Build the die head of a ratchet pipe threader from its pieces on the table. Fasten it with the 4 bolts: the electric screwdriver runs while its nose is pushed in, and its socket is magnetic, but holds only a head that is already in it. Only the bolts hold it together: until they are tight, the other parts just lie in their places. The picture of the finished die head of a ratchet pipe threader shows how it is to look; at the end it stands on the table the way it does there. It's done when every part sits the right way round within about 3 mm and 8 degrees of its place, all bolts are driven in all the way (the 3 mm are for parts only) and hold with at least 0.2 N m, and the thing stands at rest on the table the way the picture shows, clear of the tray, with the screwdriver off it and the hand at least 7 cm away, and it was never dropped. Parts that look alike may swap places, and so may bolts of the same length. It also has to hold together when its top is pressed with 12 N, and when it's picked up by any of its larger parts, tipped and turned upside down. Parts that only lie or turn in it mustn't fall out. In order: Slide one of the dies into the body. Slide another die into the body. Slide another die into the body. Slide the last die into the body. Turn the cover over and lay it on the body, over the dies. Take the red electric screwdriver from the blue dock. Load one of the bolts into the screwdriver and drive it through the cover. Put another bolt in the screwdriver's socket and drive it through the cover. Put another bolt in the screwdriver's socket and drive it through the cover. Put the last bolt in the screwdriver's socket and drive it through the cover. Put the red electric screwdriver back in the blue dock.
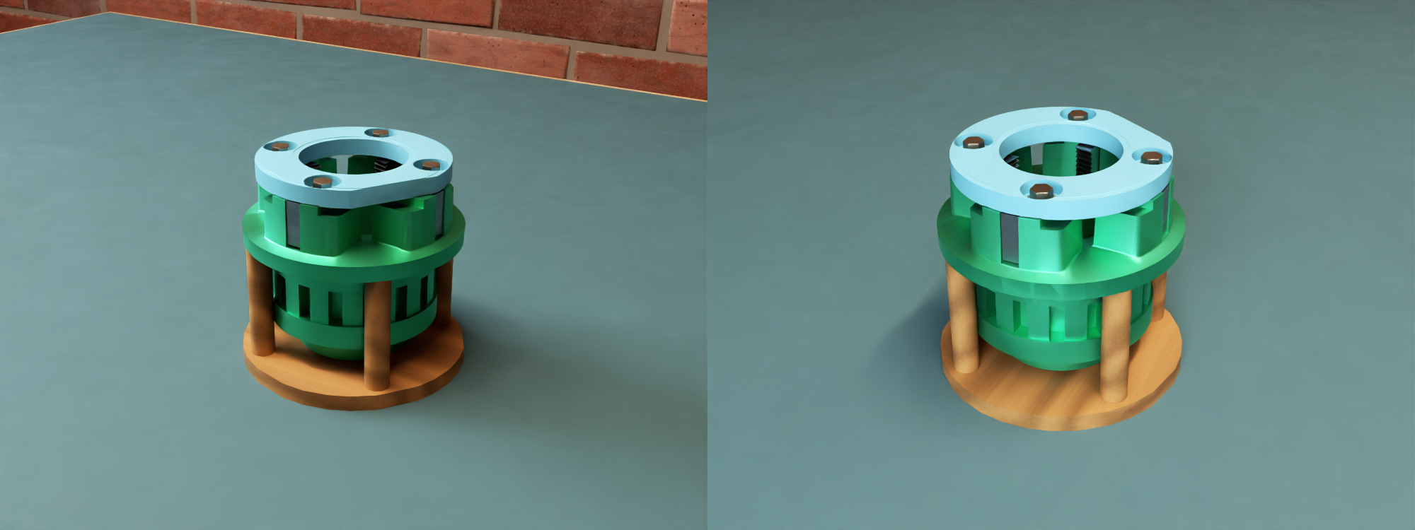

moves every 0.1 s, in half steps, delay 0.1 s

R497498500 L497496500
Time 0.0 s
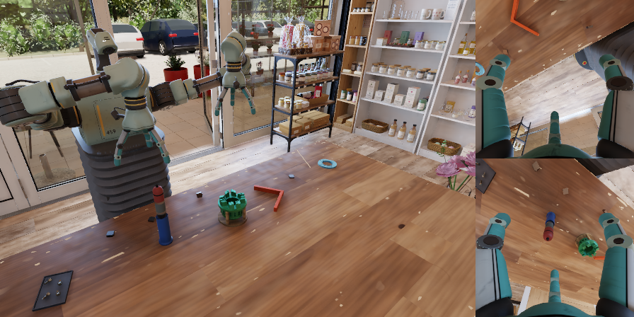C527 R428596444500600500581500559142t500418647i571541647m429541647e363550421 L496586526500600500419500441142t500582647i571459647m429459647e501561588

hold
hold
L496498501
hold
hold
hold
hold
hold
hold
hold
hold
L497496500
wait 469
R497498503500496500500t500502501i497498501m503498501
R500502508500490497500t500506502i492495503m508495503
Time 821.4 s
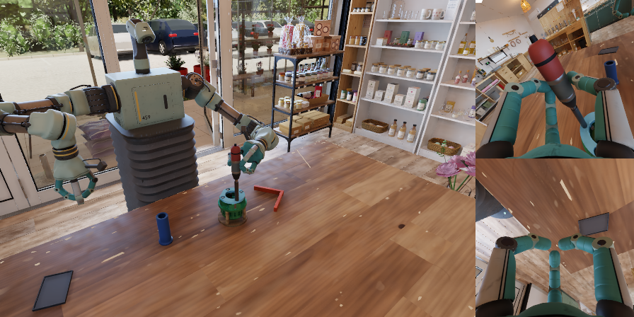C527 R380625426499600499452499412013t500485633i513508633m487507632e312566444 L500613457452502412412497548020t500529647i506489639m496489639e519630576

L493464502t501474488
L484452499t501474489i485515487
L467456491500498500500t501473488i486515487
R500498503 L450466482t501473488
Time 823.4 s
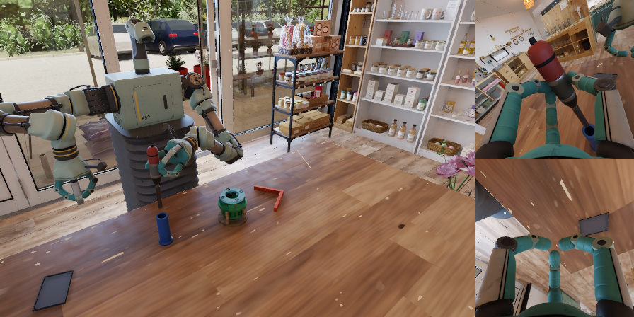C527 R380626426499600499452499412013t500485633i513508633m487507632e312566444 L439603433460503409409495540020t500530647i506489639m495489639e491640539

L500504503t501473488m510514492
Lt501473488i486516487m509514492
Lt501473488
Lt501473488
Lt501473488m510514492
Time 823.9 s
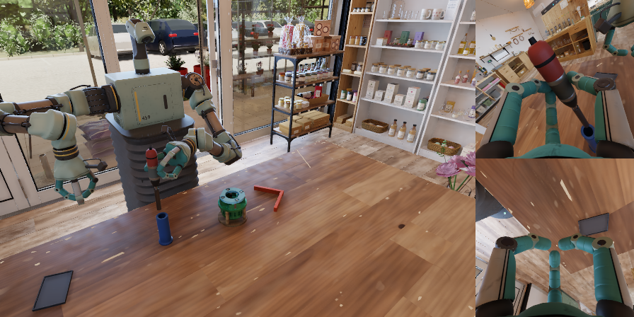C527 R380626426499600499452499412013t500485633i513508633m487507632e312566443 L439605433460503409409495540020t500530647i506489639m495489639e490641539

Lt501473488
Lt501473488
Lt501473488
Lt501473488
Lt501473488
Lt501473488
Lt501473488
Lt501473488
Lt501473488i487516487
Lt501473488
Lt501473488m509514492
Lt501473488
Lt501473488i487517486
Lt501473488
Lt501473488
Lt501473488m510514492
Lt501473488
Lt501473488
Lt501472488
Lt501472488
Lt501472488
Lt501472488
hold
hold
hold
Lt501472487
Lt501472487
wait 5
Li487518486
hold
hold
Lt501473488
hold
hold
hold
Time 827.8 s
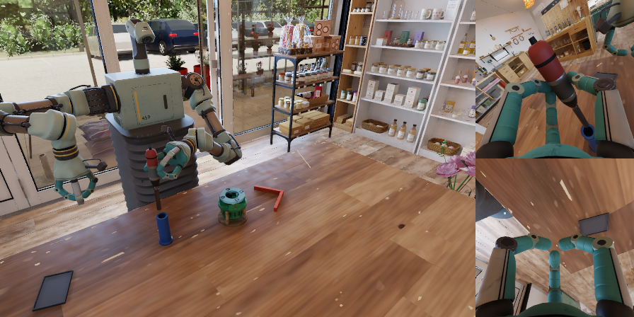C527 R380626426499600499452499412013t500485633i513508633m487507632e312566443 L439604433460503409409495540020t500530647i506489639m495489639e490641539

hold
hold
hold
hold
Li488518486
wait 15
Li488519486
hold
hold
hold
hold
hold
hold
hold
hold
hold
L499498504
L499504504
L499516507499500499500
L500528508497500497500
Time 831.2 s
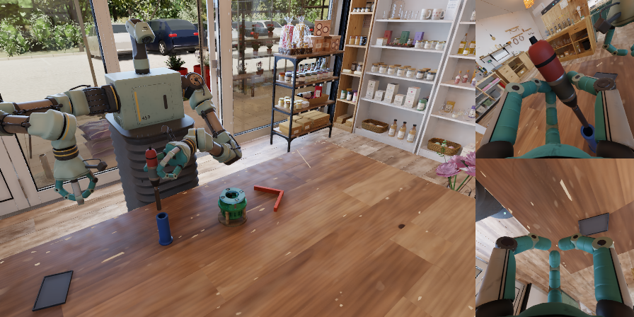C527 R380626426499600499452499412013t500485633i513508633m487507632e312566443 L438605433460503409409495540020t500530647i506490639m495489639e490641539

L502538510
L503546508499500499500
L502550507
L501554504
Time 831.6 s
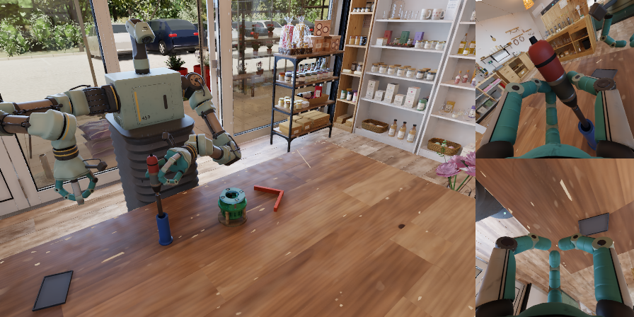C527 R380626426499600499452499412013t500485633i513508633m487507632e312566443 L438612434460503409408497540020t500530647i506490639m495489639e489645543

L500552503e485524521
L501554501e478528520
L499552501500500500500
L500550503
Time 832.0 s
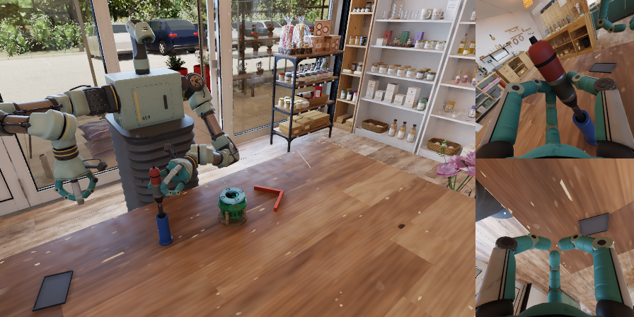C527 R380626426499600499452499412013t500485633i513508633m487507632e312566444 L439622434460503409408497540020t500530647i506490639m495489639e486649548

L500544503
L501534504
L499518504
L499506504
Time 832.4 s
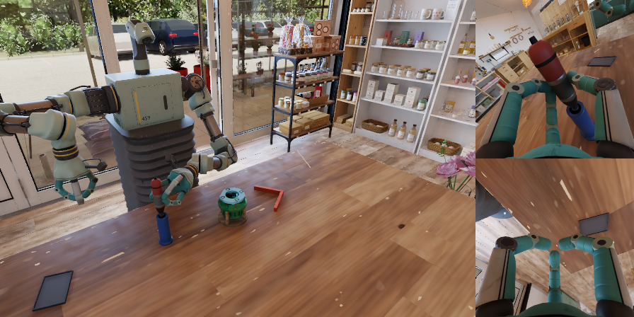C527 R380626426499600499452499412013t500485633i513508633m487507632e312566444 L439631434460503408408498540020t500530647i506490639m495489639e485652551

hold
L500496503
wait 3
Li488520486
L500498503
L500502503
L500506503
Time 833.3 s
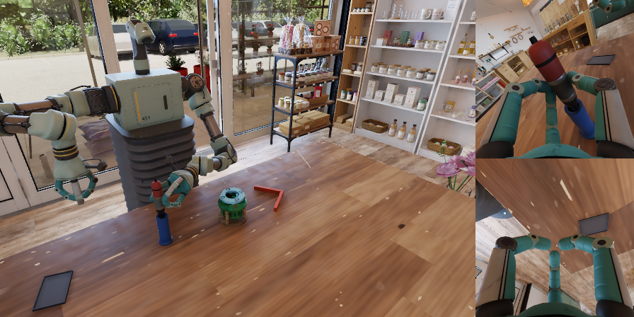C527 R380626426499600499452499412013t500485633i513508633m487507632e312566444 L439633434460503408408498540020t500530647i506490639m495489639e485652552

L500508503
L500508503
L500508503
L500508503
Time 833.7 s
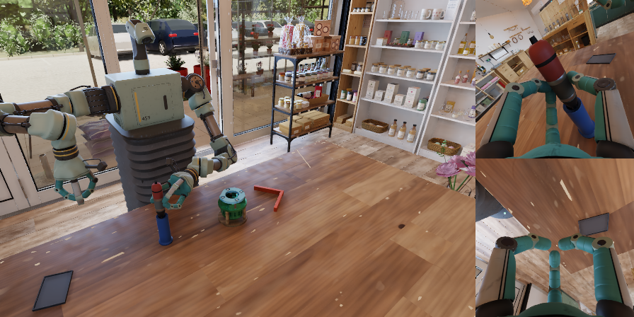C527 R380626426499600499452499412013t500485633i513508633m487507632e312566444 L439635434460503408408498540020t500530647i506490639m495489639e484653552

L500508503
L500508503
L499506504i489520486m508512493
L499506504
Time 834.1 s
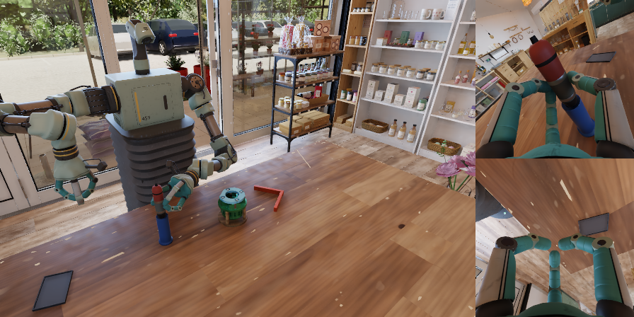C527 R380626426499600499452499412013t500485633i513508633m487507632e312566444 L439637434460503408408498540020t500530647i506490639m495489639e484653553

hold
hold
L500496503i488521485
hold
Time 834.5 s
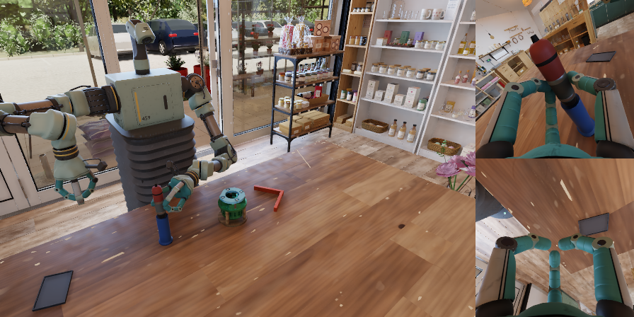C527 R380626426499600499452499412013t500485633i513508633m487507632e312566444 L439637434460502408408498540020t500530647i507490639m496489639e484653553

hold
Li488520486
hold
hold
Lm507513494
hold
hold
hold
hold
hold
hold
Lm506513494
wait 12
Lt500475489i486516486m507509495
L499496504t500488496i494507495m503505498
Lt500501500i501500500m500500501
Lt500502500i501500500m499500500
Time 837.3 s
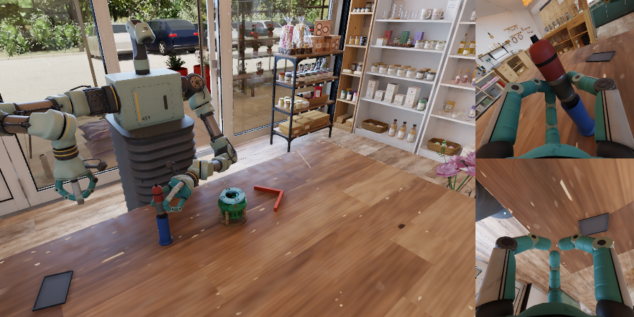C527 R380626426499600499452499412013t500485633i513508633m487507632e312566444 L439637434460503408408498540021t500530647i507489639m496489639e484653553

Lt500503500i502499500m497499500
Lt500503500i503499500m496499500
hold
Lt500500499
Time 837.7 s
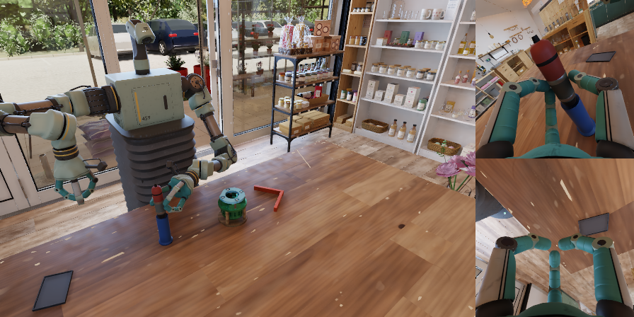C527 R380626426499600499452499412013t500485633i513508633m487507632e312566444 L439637434460503408408498540027t500534648i509488640m494487639e484653553

Lt500498499m498500500
Lt500506500i515494505m479492505
Lt500508500i520493506m471488506
Lt500506500i519494505m474493506
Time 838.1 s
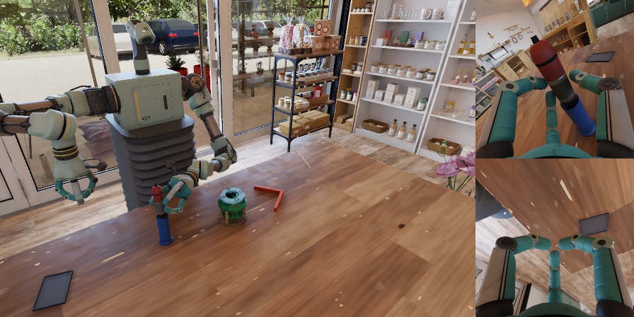C527 R380626426499600499452499412013t500485633i513508633m487507632e312566444 L438637434460503408408497540041t500537647i518484643m482483642e484653553

Li512497503m488499503
Li507498501m497502501
hold
hold
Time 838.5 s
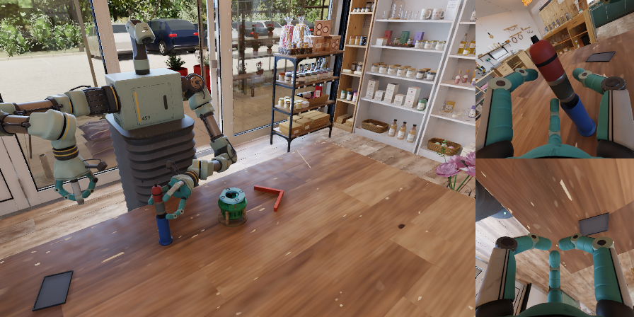C527 R380626426499600499452499412013t500485633i513508633m487507632e312566443 L438637434460503408408497540065t500541647i534480646m464479647e484653553

Li501500500
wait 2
L502496507
L504496513
L512492525e499508518
L516488538
